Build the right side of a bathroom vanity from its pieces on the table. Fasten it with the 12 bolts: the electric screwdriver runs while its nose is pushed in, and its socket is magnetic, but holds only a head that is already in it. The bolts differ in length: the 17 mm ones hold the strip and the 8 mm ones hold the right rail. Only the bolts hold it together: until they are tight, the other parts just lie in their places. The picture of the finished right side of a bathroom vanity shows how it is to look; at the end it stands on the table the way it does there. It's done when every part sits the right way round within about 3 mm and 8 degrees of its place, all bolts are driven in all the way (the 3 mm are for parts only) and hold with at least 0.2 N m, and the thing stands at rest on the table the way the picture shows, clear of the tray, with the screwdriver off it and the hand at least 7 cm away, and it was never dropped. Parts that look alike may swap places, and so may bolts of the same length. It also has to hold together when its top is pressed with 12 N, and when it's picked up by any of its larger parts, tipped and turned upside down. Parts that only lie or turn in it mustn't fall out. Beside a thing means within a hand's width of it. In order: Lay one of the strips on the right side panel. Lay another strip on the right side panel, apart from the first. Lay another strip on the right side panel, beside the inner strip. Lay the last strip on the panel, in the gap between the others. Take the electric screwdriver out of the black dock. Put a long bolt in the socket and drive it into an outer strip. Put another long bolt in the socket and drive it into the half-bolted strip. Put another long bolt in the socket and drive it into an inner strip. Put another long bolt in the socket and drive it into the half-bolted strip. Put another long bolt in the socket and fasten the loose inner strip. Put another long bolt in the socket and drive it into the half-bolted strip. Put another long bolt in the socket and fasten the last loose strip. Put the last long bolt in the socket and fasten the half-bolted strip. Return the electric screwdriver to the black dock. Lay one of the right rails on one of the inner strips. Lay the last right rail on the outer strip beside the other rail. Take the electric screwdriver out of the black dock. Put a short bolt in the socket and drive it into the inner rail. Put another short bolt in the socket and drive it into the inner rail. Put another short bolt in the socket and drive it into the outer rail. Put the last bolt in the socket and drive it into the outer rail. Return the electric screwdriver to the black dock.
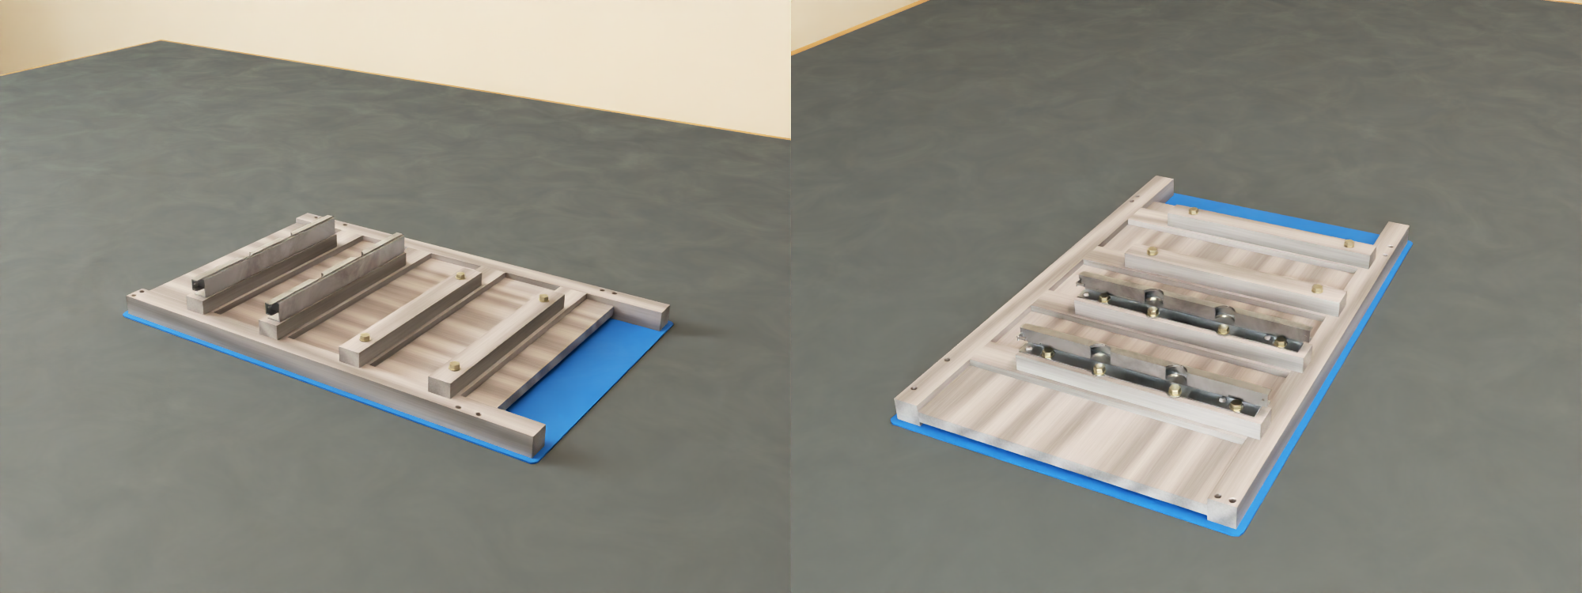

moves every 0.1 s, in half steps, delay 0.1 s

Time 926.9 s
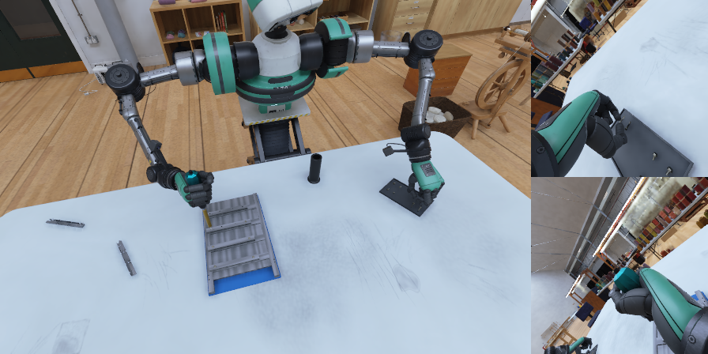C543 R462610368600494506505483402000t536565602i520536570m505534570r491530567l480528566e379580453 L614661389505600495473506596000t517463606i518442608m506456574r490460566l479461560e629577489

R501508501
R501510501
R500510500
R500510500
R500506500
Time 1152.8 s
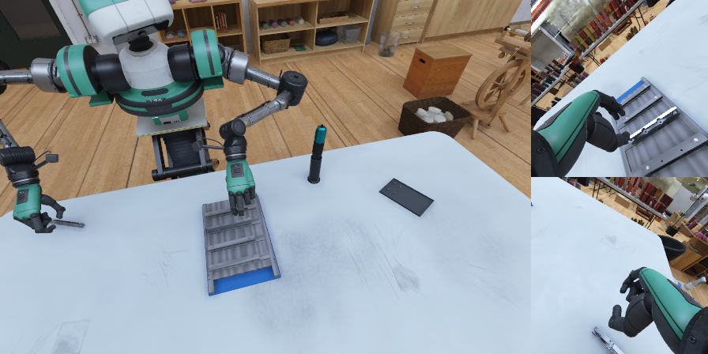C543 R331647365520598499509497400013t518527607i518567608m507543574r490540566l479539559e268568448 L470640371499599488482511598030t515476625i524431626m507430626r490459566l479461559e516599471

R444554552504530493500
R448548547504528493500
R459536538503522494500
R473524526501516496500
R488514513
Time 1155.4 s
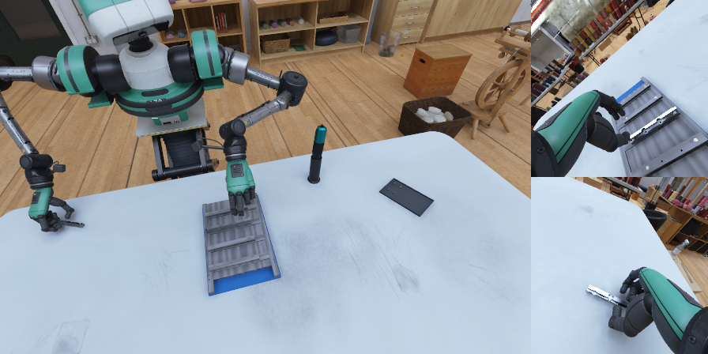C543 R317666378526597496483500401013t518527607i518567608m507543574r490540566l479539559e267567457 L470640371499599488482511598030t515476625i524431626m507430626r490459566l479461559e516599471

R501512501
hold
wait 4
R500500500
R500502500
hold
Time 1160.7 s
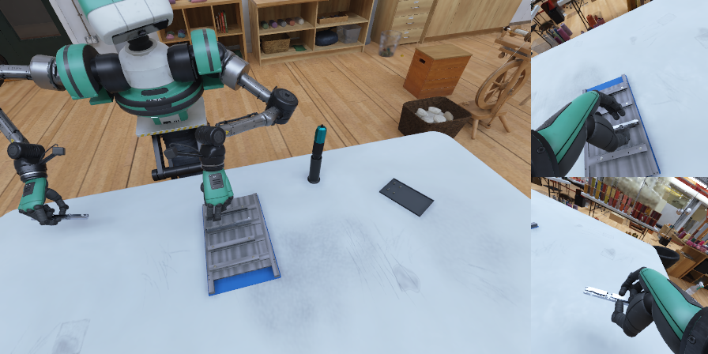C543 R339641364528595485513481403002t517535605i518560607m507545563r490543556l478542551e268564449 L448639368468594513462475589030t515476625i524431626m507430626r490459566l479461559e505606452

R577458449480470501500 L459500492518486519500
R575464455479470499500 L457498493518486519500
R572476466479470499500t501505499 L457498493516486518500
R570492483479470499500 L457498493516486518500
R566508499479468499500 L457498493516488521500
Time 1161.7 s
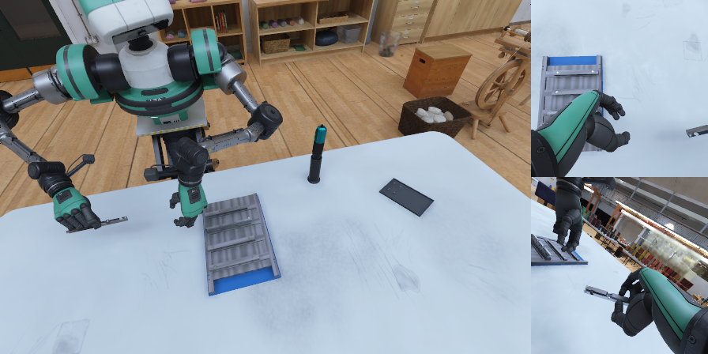C543 R375637354539587471558452434002t518535606i518560607m507545563r490543556l478542551e274590431 L426638365435572526458438567030t515476625i524431626m507430626r490459566l479461559e490612439

R561536529479468499500 L453510500513490515500
R558538529479470499500 L452518507507494510500
R553534525482472499500 L455524510503496506500
R542524520486478501500 L465522511e492510500
R529514513492486500500 L476516508
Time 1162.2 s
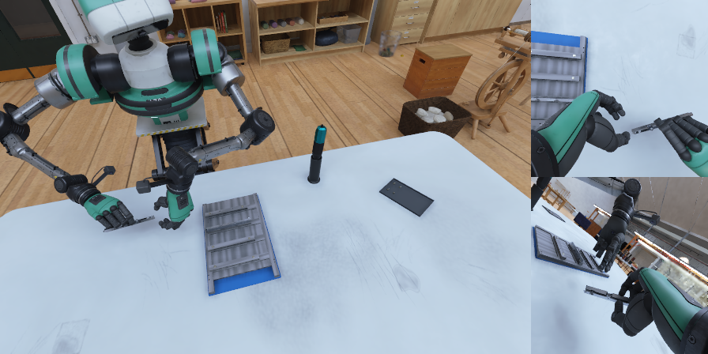C543 R390647361547582467573443463002t518535606i518560607m507545563r490543556l478542551e280600425 L413640365425560527462426556030t515476625i524431626m507430626r490459566l479461559e484616437

R514508508 L490508505
R504502501499498499500
hold
hold
hold
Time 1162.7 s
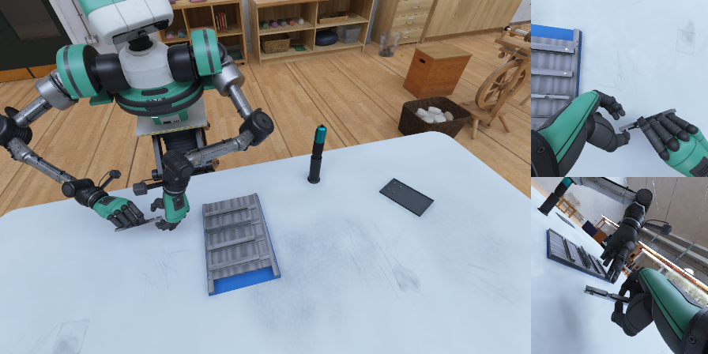C543 R396650363551580467576441473002t518535606i518560607m507545563r490543556l478542551e282601423 L409643367424559527462426555030t515476625i524431626m507430626r490459566l479461559e484617437

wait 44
L499504501496502502500
L492514503488508508500
L486526506481512515500
L486530509478514518500
L489526509481512515500
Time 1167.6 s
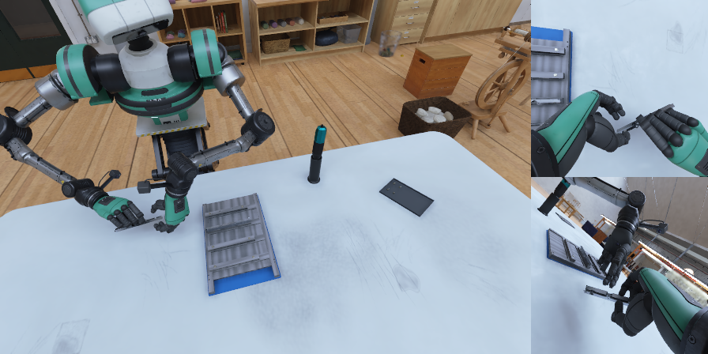C543 R396650363551580467576441473002t518535606i518560607m507545563r490543556l478542551e282601423 L407647367422556526471429564030t515476625i524431626m507430626r490459566l479461559e485619440

L493514505489506509500
hold
hold
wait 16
L494504503
L486512506
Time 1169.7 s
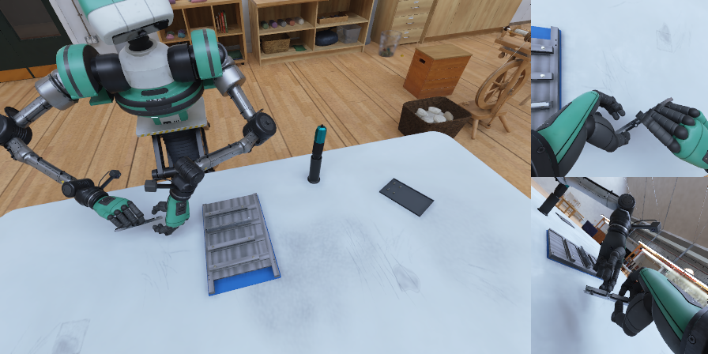C543 R396650363551580467576441473002t518535606i518560607m507545563r490543556l478542551e282601423 L406649368420554526477432570030t515476625i524431626m507430626r490459566l479461559e486623444

L479516508
L476518508
L482514508
L490506505
hold
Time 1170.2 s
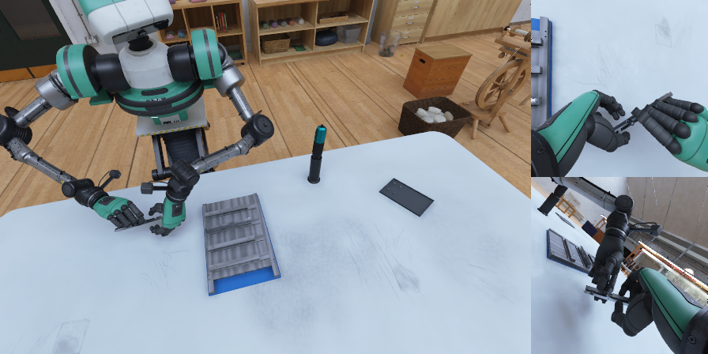C543 R396650363551580467576441473002t518535606i518560607m507545563r490543556l478542551e282601423 L402653370420554526477432570030t515476625i524431626m507430626r490459566l479461559e484625445

hold
Rt502505498 Lt500497500i500503500m500503500
Lt501494499i500503499m500503499
Lt501487497i499506498m499506498r500500497l500499498
Lt501482495i499508498m499508497l500500497
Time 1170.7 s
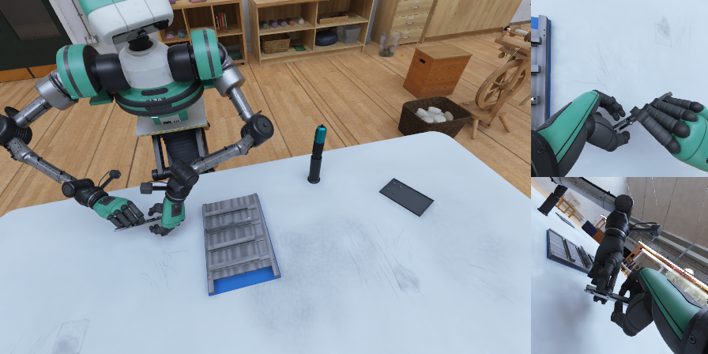C543 R396650363551580467576441473002t519535606i518560607m507545563r490543556l478542551e282601423 L401653370420554526477432570026t515473624i524433625m507432625r490459566l479461559e483625445

Rt500506497 Li499507499r500500497
Li500505499r500500497l501500498
Lt500499500i500502500m500502500r500500497l501499498
Lt499514504i501495502m501496503r500501503l500500503
Lt500507502i501497501m501498501r500500504
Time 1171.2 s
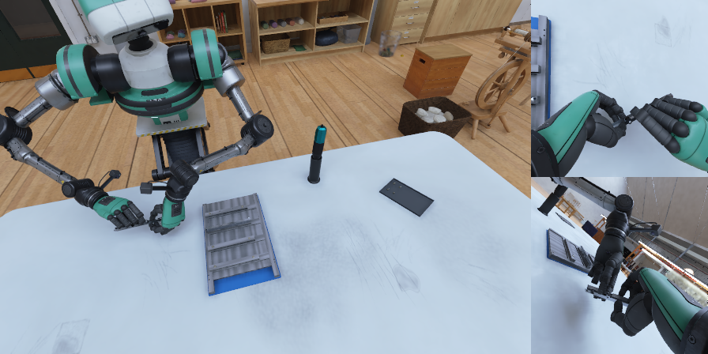C543 R396650363550580467576441473002t519535606i518560607m507545563r490543556l478542551e282601423 L401653370420554526477432570004t516459621i523440624m506439623r490459562l479461556e483625445

Lt500497500i500502500m500503500r500500502l499500501
Lt501485496i499508498m499507497r500500497l500500497
Lt501486496r500500497l501500497
Li499505499m500505498r500500497l501499498
Lt501492497i499505498m500506498r500500497l500499498
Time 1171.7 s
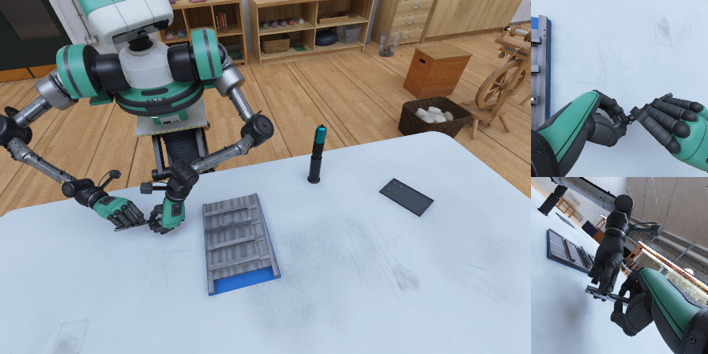C543 R396650363551580467576441473002t519535606i518560607m507545563r490543556l478542551e282601423 L401653370420554526477432570003t516459622i523441624m506441624r490460562l479461556e483625445

Ll500500498
Li500506498r500499497l500500498
Lt501491497i500505499l500499498
Lr500499498l500499498
Lr499499498
Lt501490497i499506498m500506498l500499499
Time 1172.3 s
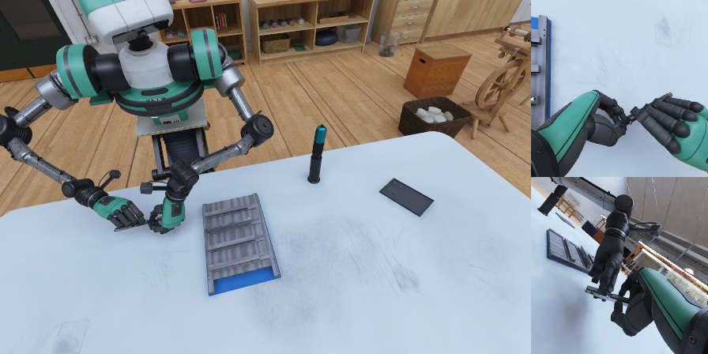C543 R396650363551580467576441473002t518535606i518560607m507545563r490543556l478542551e282601423 L401653370420554526477432570002t516459622i523442625m506441624r490459557l479459552e483625445

Lr499499499
Lr500498499
Lt501489496i499507498m500507497
hold
hold
Lm499507497
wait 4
Rt500505498i500496499
Rt500502499i500499499
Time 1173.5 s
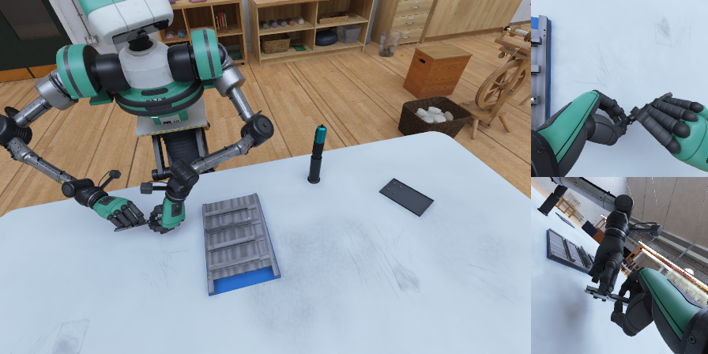C543 R396650363551580467576441473002t518535606i518560607m507545563r490543556l478542551e282601423 L401653370420554526477432570002t516459623i524443625m506442624r490457556l479458551e483625445

Rt500499500i500501500
Rt500498500
Rt500497500i500502500
Ri500502500
hold
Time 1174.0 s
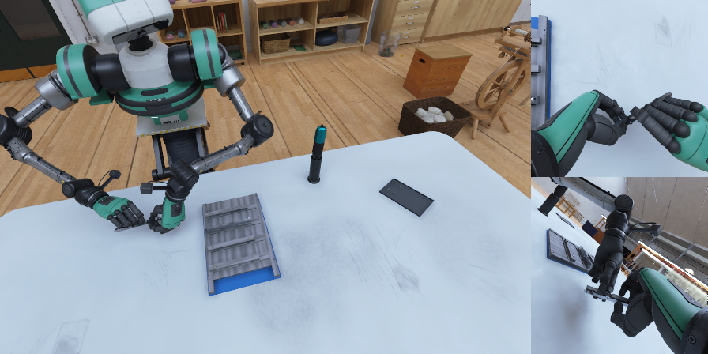C543 R396650363551580467576441473005t518533606i518561607m507545563r490543556l478542551e282601423 L401653370420554526477432570002t516459623i524442625m506442624r490457556l479458551e483625445

hold
Rt500498500i499502500
hold
Ri500502500
Rt500499500i500501500m500499505r500499504l500499501
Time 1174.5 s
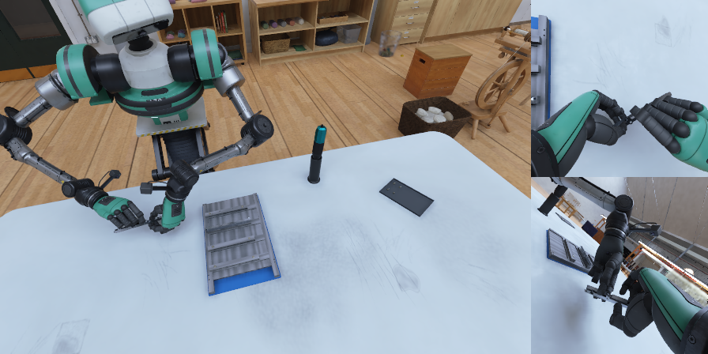C543 R396650363551580467576441473009t518531606i518564607m507545563r490543556l478542551e282601423 L401653370420554526477432570002t516459623i524442625m506442624r490457556l479458551e483625445

Rt500499500m500498507l501498505
R497494503m500498507r500497504l500499504
R492488506m499500506r500499505l500499503
R488480508m499500504r500499505l500500502
R486476509m500500503
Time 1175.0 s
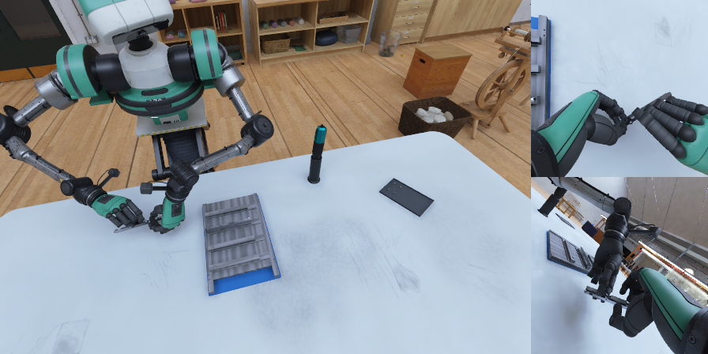C543 R395648364550580467576441473009t518530606i518565607m506543572r490540562l478540555e282600423 L401653370420554526477432570002t516459623i524442625m506442624r490457556l479458551e483625445

R482472513m500500502l501500502
R478470515r500500501 L503498500
R478468515r500500501l500500502 L514496505498502493500
R482470513 L532492510495504485500
R483474512 L549486515492506476500
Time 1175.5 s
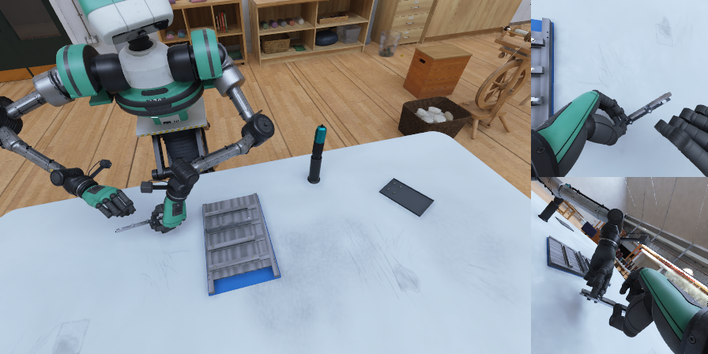C543 R390641367550580467576441473010t518529606i518565607m506543574r490540566l478540558e277593427 L403653371422557526476434571002t516459623i524442625m506442624r490457556l479458551e484624445

R485478510 L561482516490506469500
R490482507l501499501 L569480517490508466500
R493486505 L570482519490508466500
L571484520490508466500
R499498501501500499500 L571484520490508466500
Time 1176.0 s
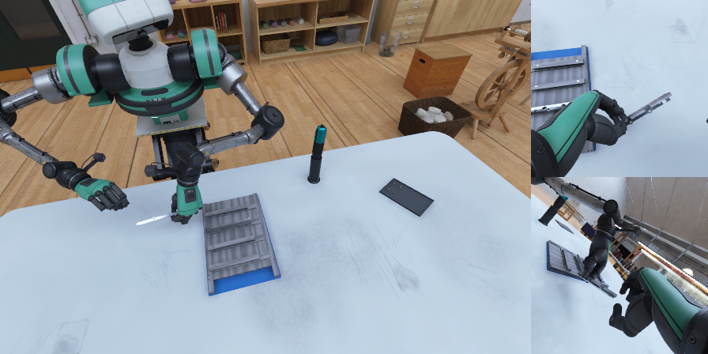C543 R387636369551580467576441473010t518529606i518565607m506543574r490540566l479539560e274588430 L421649375442578524464449578002t516459623i524442625m506442624r490457556l479458551e493618447

L570486521487510466500
L572488523485512469500i498508497
L573490524483514471500e547466541
L576490524481516474500m500506498
L577492525479518475500
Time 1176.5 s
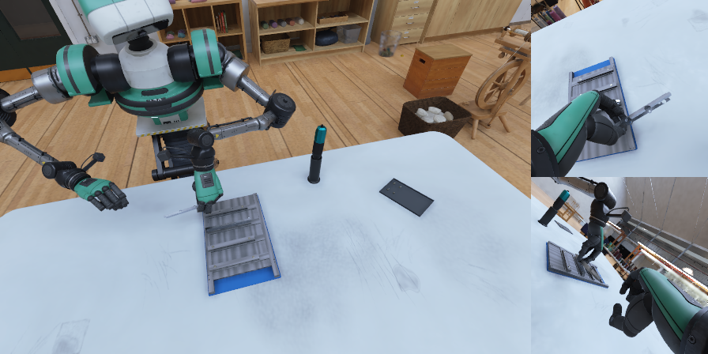C543 R387636369551580467575440472010t518529606i518565607m506543574r490540566l479539560e274587430 L439647380466592518460469586002t516459623i523442625m506442624r490457556l479458551e504610454

L577494525479518478500
L577494525479518478500
L574496523479518478500i499507497
L560512518482514481500
L543532513488510486500
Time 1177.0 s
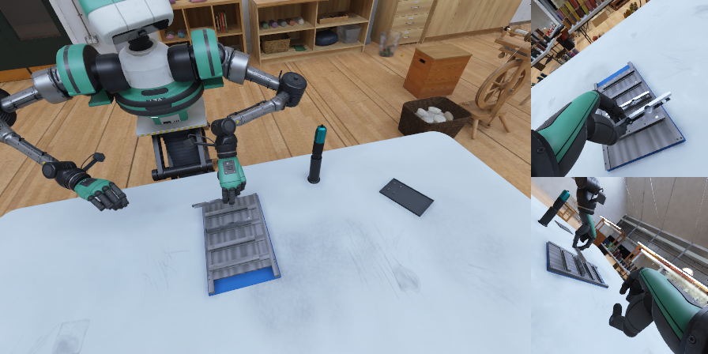C543 R387636369551579467575440472010t518529606i518565607m506543574r490540566l479539560e274587430 L460646385488599503471494596002t516459623i523443625m506443625r490457556l479458551e515600472

L521542506
L509540503499502499500
L500524500i499507498
hold
Lt500488496
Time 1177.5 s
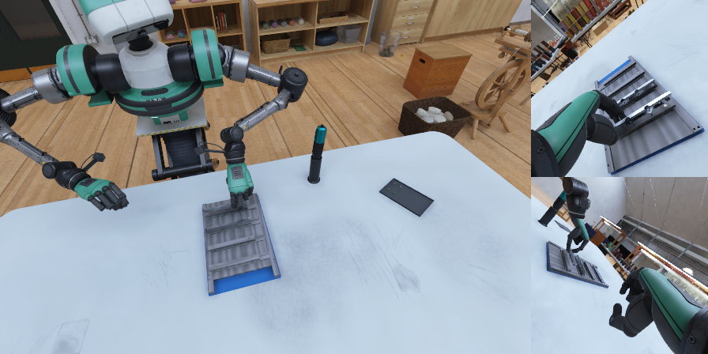C543 R387636369551580467575440472010t518529606i518565607m506543574r490540566l479539560e274587430 L466654386494600498476500597002t516459623i523442625m506443625r490457556l479458551e517599479

Li499508497m499506497
hold
Lt501487495m499507497
hold
hold
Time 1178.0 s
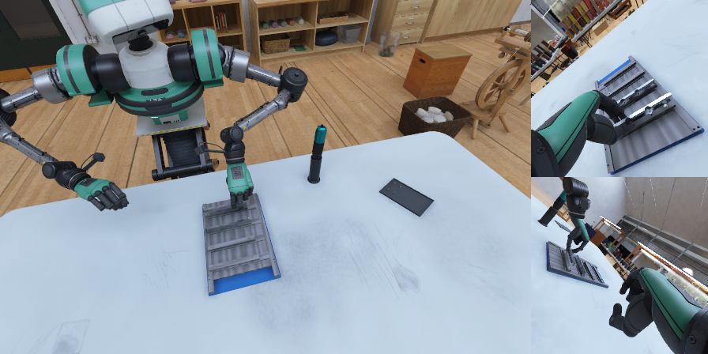C543 R387636369551580467575440472010t518529606i518565607m506543574r490540566l479539560e274587430 L466654387494600498476500597002t516459623i523443625m506443625r490457556l479458551e517599479

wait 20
Lm500506497
hold
hold
hold
hold
hold
hold
hold
hold
hold
hold
hold
L500504503496500499500
L500512503490502499500
L499516504489502498500
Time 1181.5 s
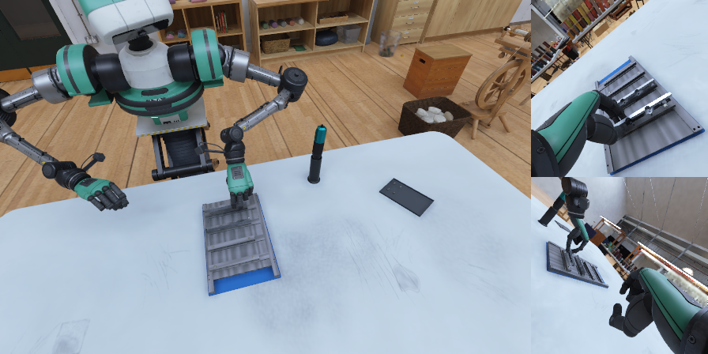C543 R387636369551580467575440472010t518529606i518565607m506543574r490540566l479539560e274587430 L466655387494600496476502597002t516459623i523443625m506443625r490457556l479458551e517599479

L499516504
L500510503
hold
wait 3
Lt501486494
hold
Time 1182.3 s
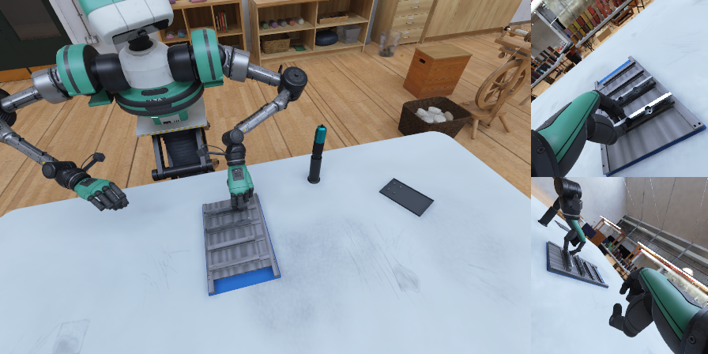C543 R387636369551580467575440472010t518529606i518565607m506543574r490540566l479539560e274587430 L466658387495600492476507597002t516459623i523443625m506443625r490457556l479458551e517599481

L500500500
L500502500
hold
L500502500
L500502500497498500500
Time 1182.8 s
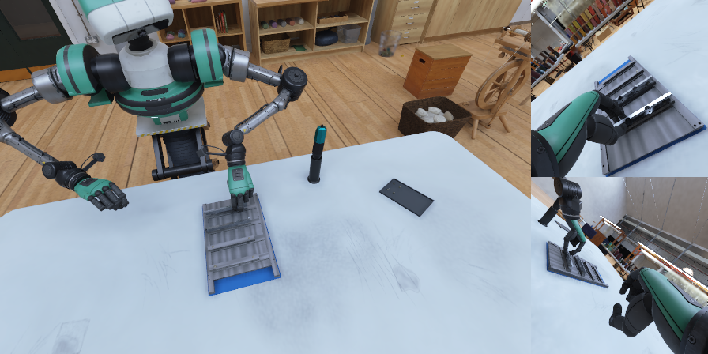C543 R387636369551580467575440472010t518529606i518565607m506543574r490540566l479539560e274587430 L466658387495600492476506597001t516459623i523443625m506443625r490457556l479458551e517600481

L500502497t501487495
L501502499500496500500
hold
L501502501500502500500
L500502503500506500500
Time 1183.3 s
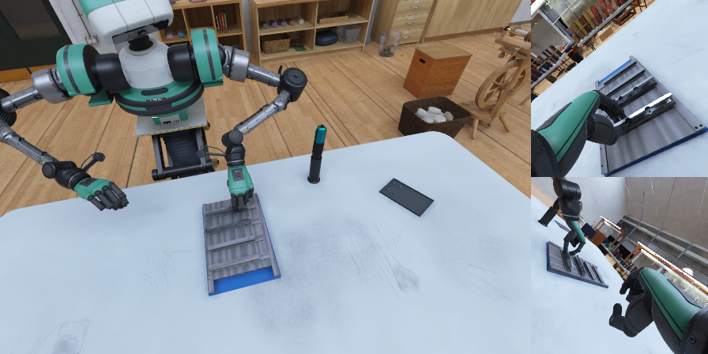C543 R387636369551580467575440472010t518529606i518565607m506543574r490540566l479539560e274587430 L466658387495599491474507596001t516459623i523443625m506443625r490457556l479458551e516600481

L499502504500506500500
L499502504500504500500
L497502503
L497500500
L499500499501496501500
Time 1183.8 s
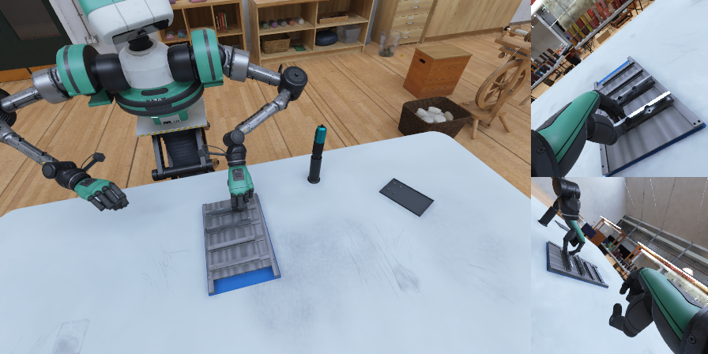C543 R387636369551580467575440472010t518529606i518565607m506543574r490540566l479539560e274587430 L466659387495599491478508597002t516459623i524442625m506442625r490457556l479458551e517599482

L499502499
L500502500500498500500
hold
L500500500500502500500
hold
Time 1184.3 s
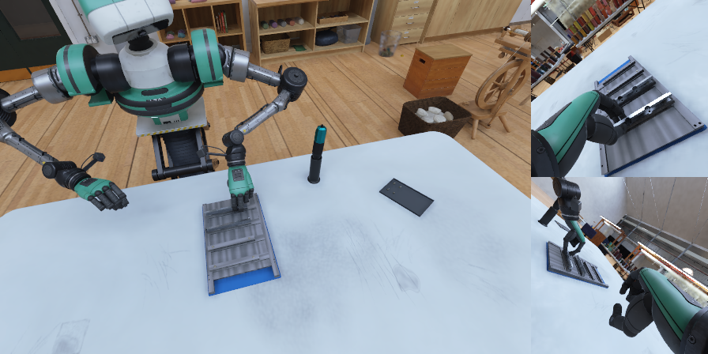C543 R387636369551580467575440472010t518529606i518565607m506543574r490540566l479539560e274587430 L466659387495599491476507597002t516459623i524443625m506443624r490457556l479458551e516600481

hold
hold
Le484542518
hold
Lt502486495
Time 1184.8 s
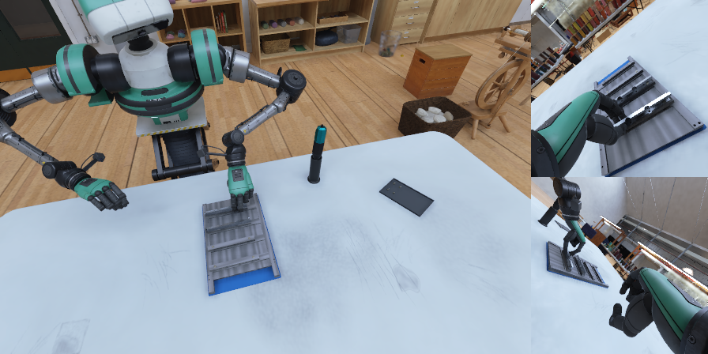C543 R387636369551580467575440472010t518529606i518565607m506543574r490540566l479539560e274587430 L466659387494599492477507597002t515459623i523443625m506443624r490457556l479458551e516602482

hold
hold
Lt501489496i499507498m500505498
Lt501490496i499506498m500504498
Lt501491497m500504499
Lt500492497i499505498m500503499
Lt500493497
Lt500493498
Li499504499
Lt500494498m500503499
hold
hold
hold
Lt501494498
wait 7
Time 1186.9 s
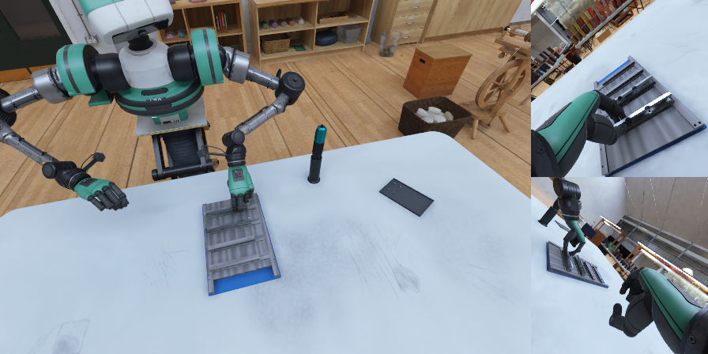C543 R387636369551580467575440472010t518529606i518565607m506543574r490540566l479539560e274587430 L466659387495599491477507597003t516460623i524442625m507442625r490457556l479458551e515605484

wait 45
Lt501494498
hold
hold
hold
Lt501496499i500502499m500502499
Lt500499500i500501500m500501500
Lt500501500i500499500m500499500
Lt500502500i500498500m500498500
L500500500t500500499i499500500m500500499
L500498500t500501500i500499500m500499500
Lt500503500i500498500m500498500
hold
